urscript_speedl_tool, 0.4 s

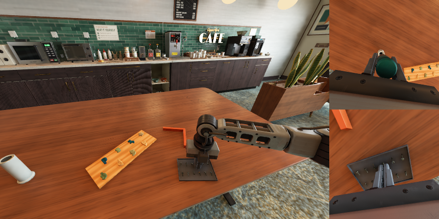R 139 446 298, 0 100 0, 100 0 -10, 2. L -546 145 257, -18 94 30, 86 0 51, 33. Base. Head -10 31. Camera 461, 0 51 86, 100 0 0

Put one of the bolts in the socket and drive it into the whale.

speedl(in_tool([0.001, 0.002, -0.020, 0.00, 0.00, 0.00]), a=5) # right
rq_move(244) # right
speedl(in_tool([-0.008, 0.023, -0.001, 0.00, 0.00, 0.00]), a=5) # left
rq_move(203) # left
set_base([0.000, 0.000, 0.000])
set_head([0.00, 0.00])
